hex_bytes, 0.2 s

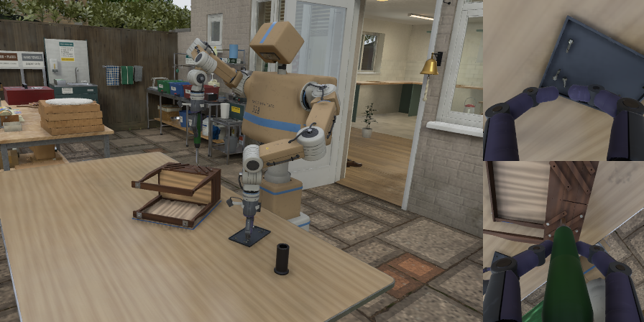R -180 329 1557, 0 100 2, 17 -2 99, 22, tips 0 -19 145, 0 20 146. L 50 629 1200, 0 100 0, 14 0 99, 10, tips 0 13 130, 0 -13 130. Base. Camera 654, 1 28 96, 100 -4 0

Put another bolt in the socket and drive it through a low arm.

80C819811800800800F0E80080080080080080080080481B800800800EC1800800800800800800800800800
